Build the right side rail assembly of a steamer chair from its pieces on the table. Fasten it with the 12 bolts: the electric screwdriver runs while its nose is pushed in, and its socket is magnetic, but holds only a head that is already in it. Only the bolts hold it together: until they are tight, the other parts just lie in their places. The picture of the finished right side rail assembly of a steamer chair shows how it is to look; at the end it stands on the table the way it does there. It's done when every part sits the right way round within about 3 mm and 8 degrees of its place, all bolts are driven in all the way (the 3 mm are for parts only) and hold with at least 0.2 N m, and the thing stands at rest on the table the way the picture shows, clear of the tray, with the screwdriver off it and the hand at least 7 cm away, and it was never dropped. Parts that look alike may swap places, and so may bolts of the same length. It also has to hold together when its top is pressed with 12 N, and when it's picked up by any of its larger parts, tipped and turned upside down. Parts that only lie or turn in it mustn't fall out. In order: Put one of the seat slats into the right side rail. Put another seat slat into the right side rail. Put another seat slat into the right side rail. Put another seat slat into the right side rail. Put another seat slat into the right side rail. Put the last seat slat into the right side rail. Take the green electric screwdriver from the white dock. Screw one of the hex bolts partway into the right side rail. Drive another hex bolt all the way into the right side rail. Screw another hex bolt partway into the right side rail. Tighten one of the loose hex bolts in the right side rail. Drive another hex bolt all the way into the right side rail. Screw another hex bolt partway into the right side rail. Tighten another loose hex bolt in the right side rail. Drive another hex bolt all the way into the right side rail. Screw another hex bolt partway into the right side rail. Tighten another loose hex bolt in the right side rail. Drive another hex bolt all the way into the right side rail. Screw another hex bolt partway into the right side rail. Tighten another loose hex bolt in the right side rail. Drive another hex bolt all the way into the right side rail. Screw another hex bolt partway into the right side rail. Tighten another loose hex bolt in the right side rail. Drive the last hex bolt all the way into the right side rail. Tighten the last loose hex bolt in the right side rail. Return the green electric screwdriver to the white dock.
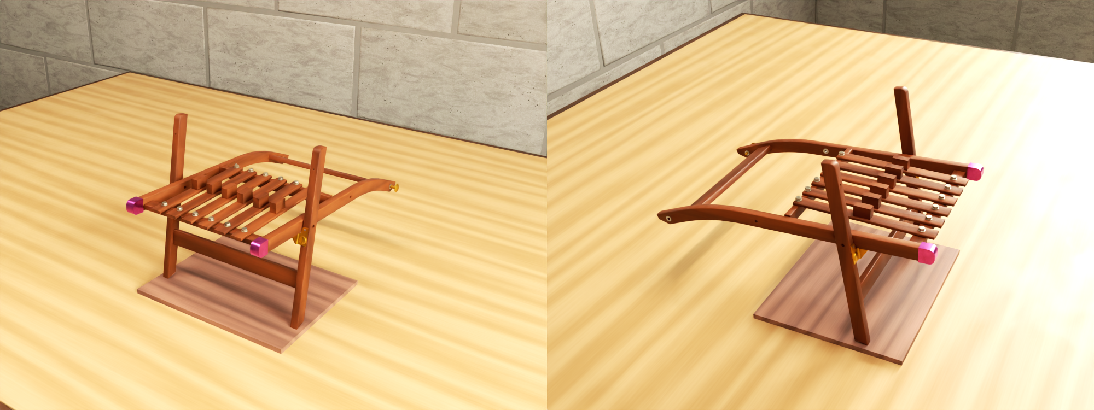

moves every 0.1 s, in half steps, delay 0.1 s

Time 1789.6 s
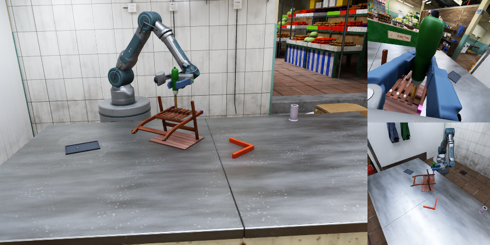C518 R480568600459506409409499541025e451494690

hold
hold
R498500500
hold
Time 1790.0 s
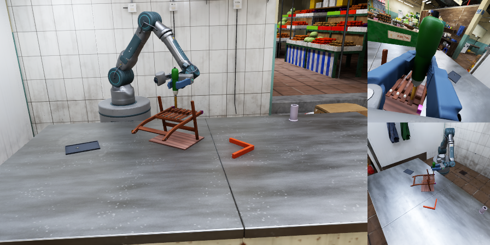C518 R480568600459506409409499541025e451494690

hold
hold
hold
hold
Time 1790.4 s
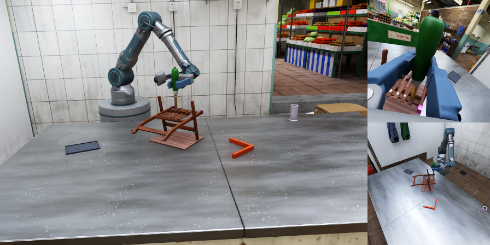C518 R480568600459506409409499541025e451494690

hold
hold
hold
hold
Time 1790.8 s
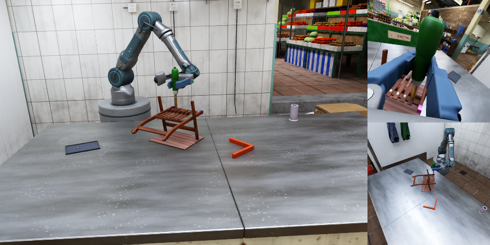C518 R480568600459506409409499541025e451494690

hold
hold
hold
hold
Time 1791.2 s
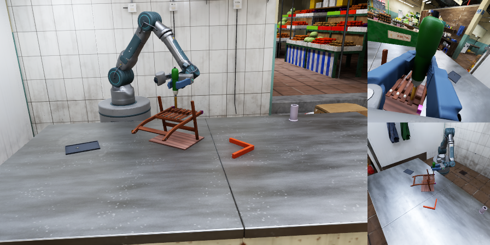C518 R480568600459506409409499541025e451494690

hold
hold
hold
hold
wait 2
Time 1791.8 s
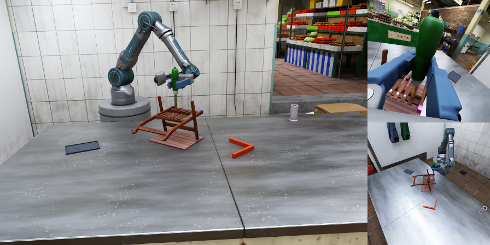C518 R480568600459506409409499541025e451494690

R499498502
R499494502
R495496497505500497500
R491500488511500493500
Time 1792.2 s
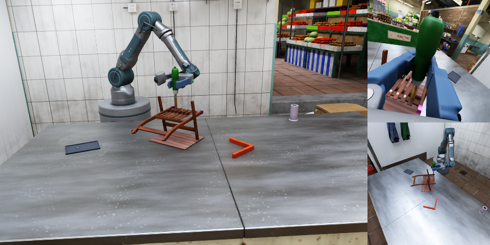C518 R480568600459506409409499541025e451494690

R489502480518500490500
R488504476522500489500
R486506475526500488500
R483508473527500485500
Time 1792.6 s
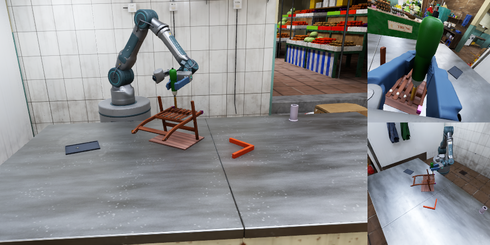C518 R478569595460525412409499541025e444490690

R483510473527500485500
R485512473527500485500
R488512476523500486500
R490508482520500489500
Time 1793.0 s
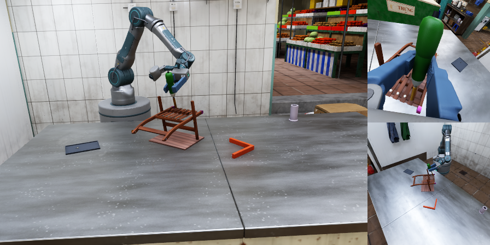C518 R476573589464546419409499541025e438487689

R491504490513500493500
R495500497507500496500
R498496500
R498490499
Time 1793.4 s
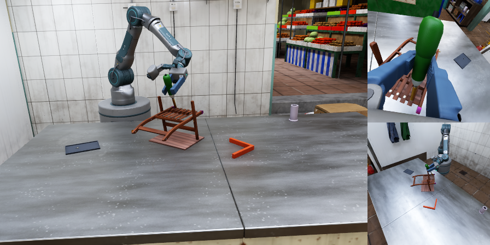C518 R475574587465552422409500541025e436487688

R495484497
R494480493
R494480491500500498500
R493480489
